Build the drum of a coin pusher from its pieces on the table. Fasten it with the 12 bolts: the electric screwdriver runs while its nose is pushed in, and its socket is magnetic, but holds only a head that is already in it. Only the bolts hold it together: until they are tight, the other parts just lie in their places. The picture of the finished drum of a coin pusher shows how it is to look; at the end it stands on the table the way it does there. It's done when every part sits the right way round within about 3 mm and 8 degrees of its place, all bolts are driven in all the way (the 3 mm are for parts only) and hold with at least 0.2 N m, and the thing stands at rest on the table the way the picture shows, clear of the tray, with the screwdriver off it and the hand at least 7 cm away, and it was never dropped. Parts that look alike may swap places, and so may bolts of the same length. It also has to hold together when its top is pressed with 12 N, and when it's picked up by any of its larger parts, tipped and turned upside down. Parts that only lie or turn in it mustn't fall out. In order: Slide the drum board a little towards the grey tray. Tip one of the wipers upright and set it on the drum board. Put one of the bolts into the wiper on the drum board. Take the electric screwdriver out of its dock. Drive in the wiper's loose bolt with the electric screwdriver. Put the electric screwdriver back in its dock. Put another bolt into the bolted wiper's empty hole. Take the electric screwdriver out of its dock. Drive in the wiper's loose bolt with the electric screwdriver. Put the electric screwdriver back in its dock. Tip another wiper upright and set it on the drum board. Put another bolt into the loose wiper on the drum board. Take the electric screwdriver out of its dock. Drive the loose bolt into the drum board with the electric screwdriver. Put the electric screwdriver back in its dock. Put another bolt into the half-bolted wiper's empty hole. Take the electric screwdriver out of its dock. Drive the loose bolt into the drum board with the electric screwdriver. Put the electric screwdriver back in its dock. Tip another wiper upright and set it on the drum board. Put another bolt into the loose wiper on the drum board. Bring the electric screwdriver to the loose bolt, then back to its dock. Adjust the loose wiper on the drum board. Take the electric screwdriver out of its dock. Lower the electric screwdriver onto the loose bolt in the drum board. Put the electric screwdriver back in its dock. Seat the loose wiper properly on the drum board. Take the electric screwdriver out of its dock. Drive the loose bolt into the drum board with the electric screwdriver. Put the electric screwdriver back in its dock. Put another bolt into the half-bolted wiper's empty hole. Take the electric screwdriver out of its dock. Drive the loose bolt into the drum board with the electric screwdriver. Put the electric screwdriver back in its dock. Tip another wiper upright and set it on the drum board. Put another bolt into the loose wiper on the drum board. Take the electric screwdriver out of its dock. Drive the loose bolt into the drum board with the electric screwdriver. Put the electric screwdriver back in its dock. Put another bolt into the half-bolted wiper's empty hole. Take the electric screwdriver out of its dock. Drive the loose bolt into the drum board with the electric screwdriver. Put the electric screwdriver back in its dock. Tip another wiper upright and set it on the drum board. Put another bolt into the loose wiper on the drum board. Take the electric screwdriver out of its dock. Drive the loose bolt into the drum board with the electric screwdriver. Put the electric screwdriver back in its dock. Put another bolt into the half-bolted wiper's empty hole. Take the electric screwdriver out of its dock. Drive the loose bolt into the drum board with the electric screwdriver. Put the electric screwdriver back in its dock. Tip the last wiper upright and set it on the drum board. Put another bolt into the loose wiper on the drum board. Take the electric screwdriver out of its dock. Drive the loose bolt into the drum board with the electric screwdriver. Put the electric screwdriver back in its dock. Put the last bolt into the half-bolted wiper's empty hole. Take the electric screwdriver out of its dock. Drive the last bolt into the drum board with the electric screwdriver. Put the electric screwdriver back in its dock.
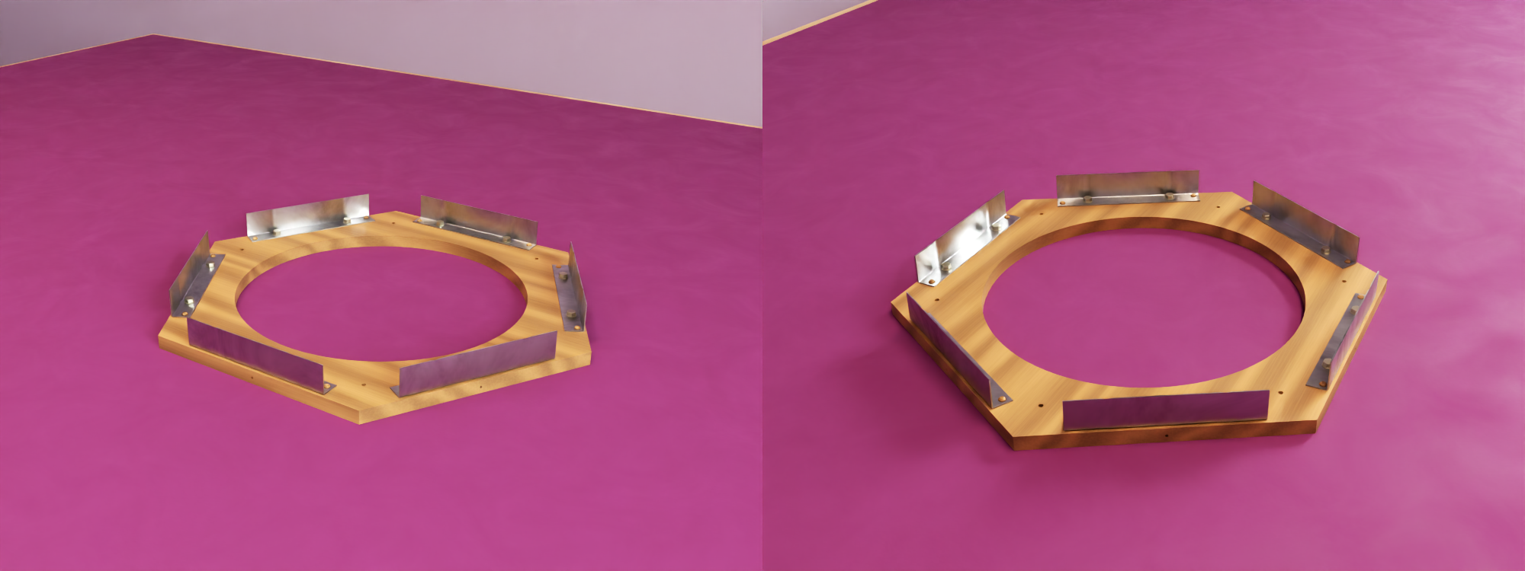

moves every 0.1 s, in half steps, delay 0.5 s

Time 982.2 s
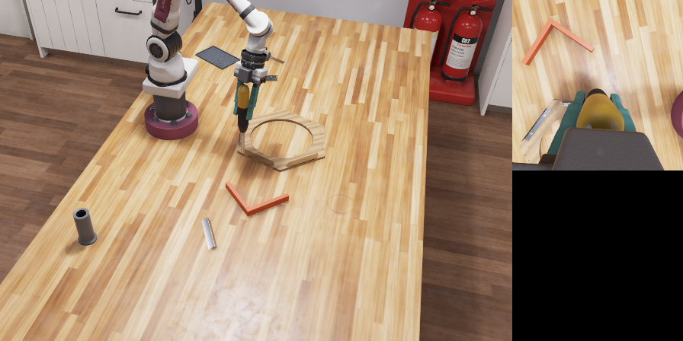C542 R496733568483595476416499554031

hold
hold
hold
hold
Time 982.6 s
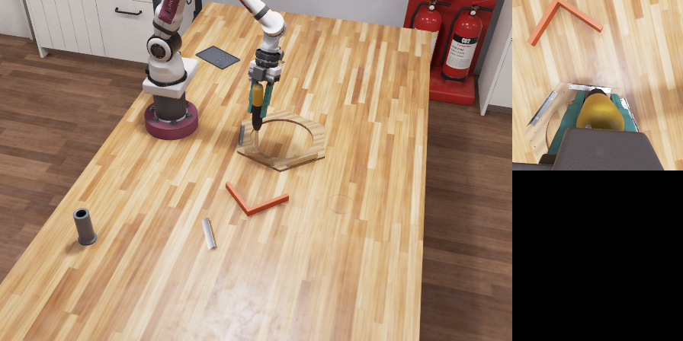C542 R504738575484596475416500554031

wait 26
R496502500
R483512503
R473520505
R478516505
hold
hold
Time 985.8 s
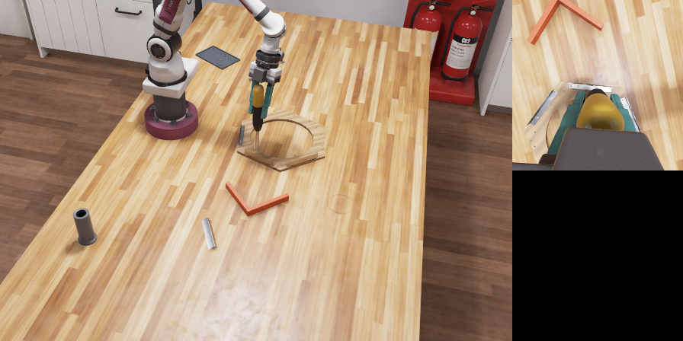C542 R504738574484596476416500554031

hold
R500500500
hold
hold
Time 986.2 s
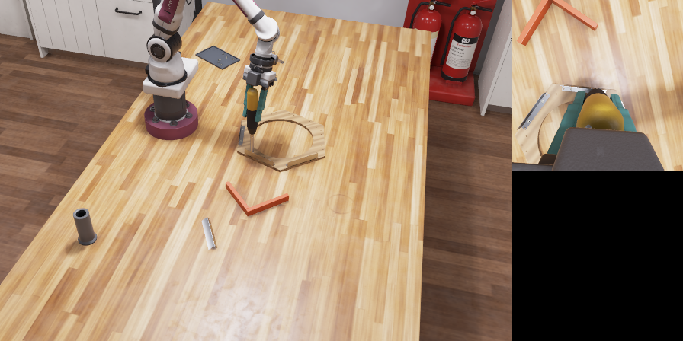C542 R500741575484596476416500554031

hold
hold
hold
hold
hold
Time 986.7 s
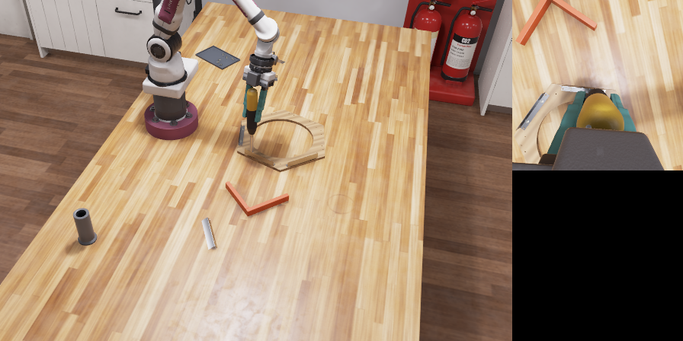C542 R500741575484596476416500554031

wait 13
R500500500
R500504500
R500506500
hold
hold
hold
hold
hold
hold
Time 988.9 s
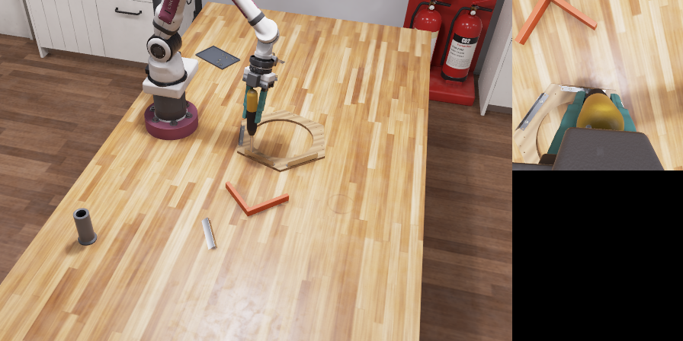C542 R500742575484596476416500554031

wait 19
R500502500
R500504500
R500508500
R500508500
R500506500
R500506500
hold
hold
hold
hold
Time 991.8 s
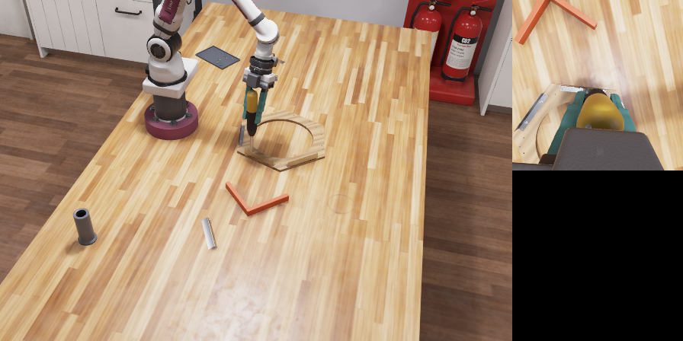C542 R500743575484596476416500554031

hold
hold
hold
R498506499
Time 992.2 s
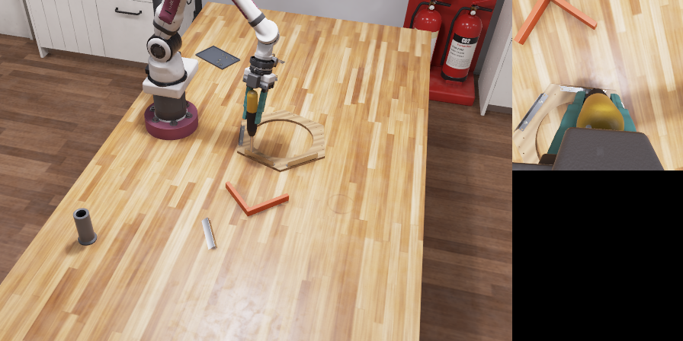C542 R500743575484596475416500554031

hold
hold
hold
R500506500
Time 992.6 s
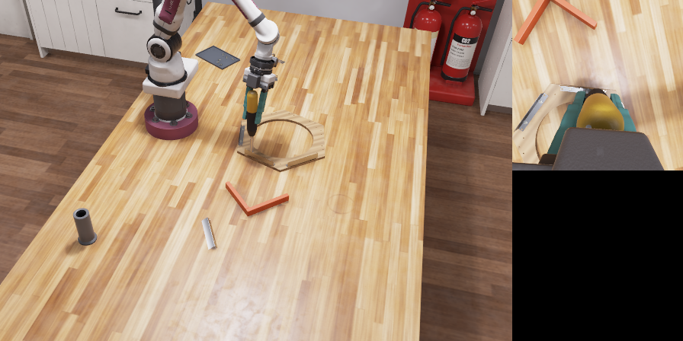C542 R500743575484596475416500554031

hold
hold
hold
hold
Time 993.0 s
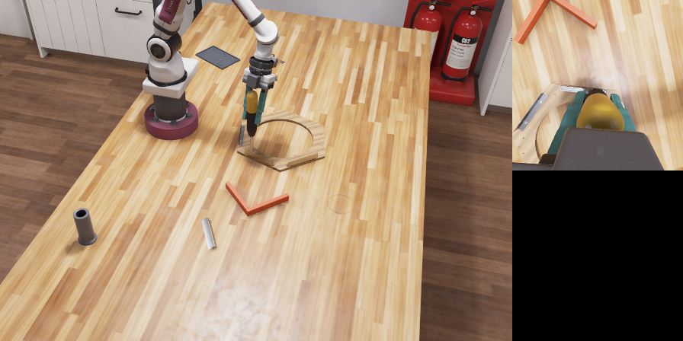C542 R500743575484596476416500554031

hold
hold
hold
hold
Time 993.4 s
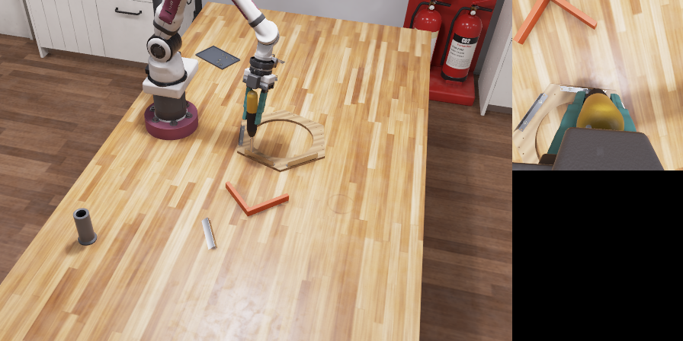C542 R500744575484596476416500554031

hold
R498506499
hold
hold
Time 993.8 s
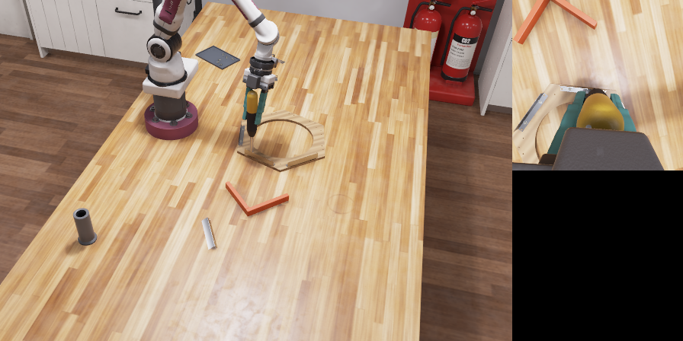C542 R500744575484596476416500554031

R500504500
hold
hold
hold
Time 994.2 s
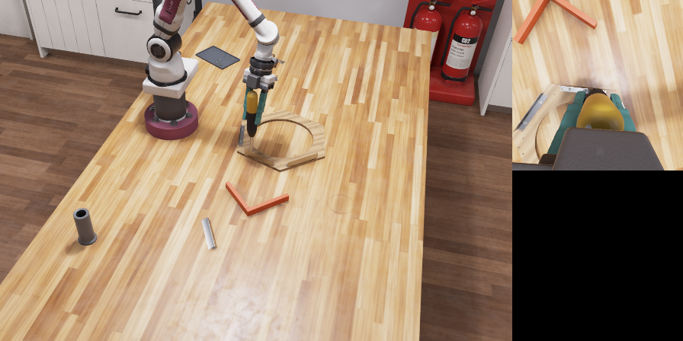C542 R500744575484596476416500554031

hold
hold
hold
hold
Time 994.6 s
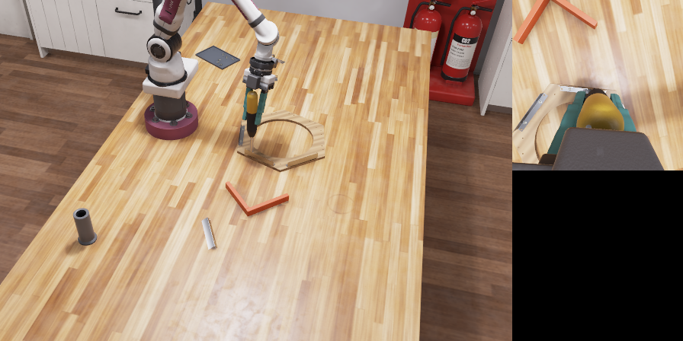C542 R500744575484596475416500553031

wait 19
R501506498502500501500
R504506497503500504500
R508506497504500506500
R509506495505500509500
R512506494506500512500
R510508494506500512500
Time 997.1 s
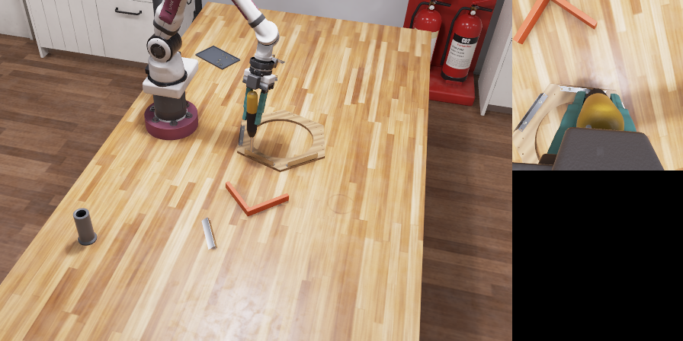C542 R500744575484596476416500554031

R510508494506500512500
R510508494506500512500
R512508494506500512500
R510508494506500512500
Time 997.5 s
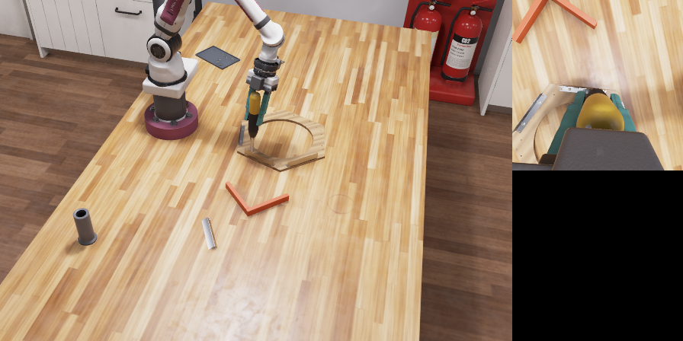C542 R502744574479595479416493554031

R509508495506500510500
R509510495505500509500
R509510495505500509500
R507508494505500509500
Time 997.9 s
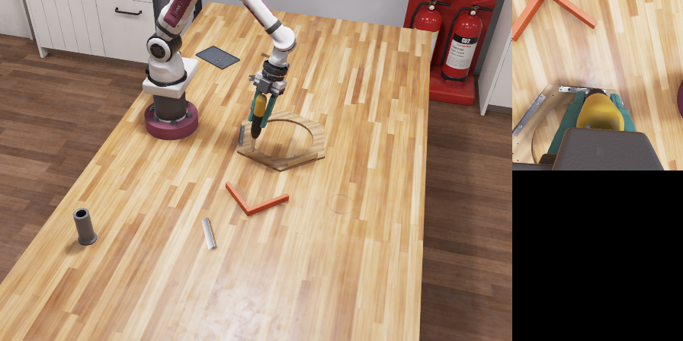C542 R505744573470594483417484554031

R506508496505500509500
R506508496505498509500
R506508496505498509500
R504508495503500508500
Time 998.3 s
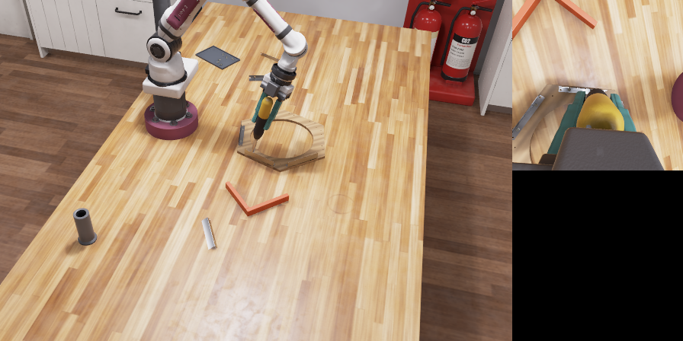C542 R507745572463592486419476554031

R504510495503500508500
R504510495503500508500
R504510497503500508500
R504508497503500508500
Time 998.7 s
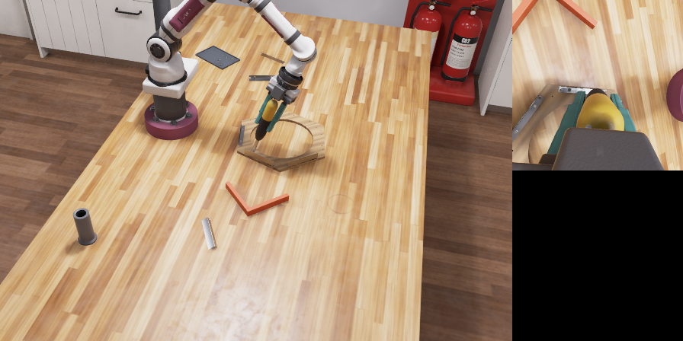C542 R509745571458590489421469552031

R504508497504498506500
R504508497504498506500
R504508497502500505500
R501508498502500505500
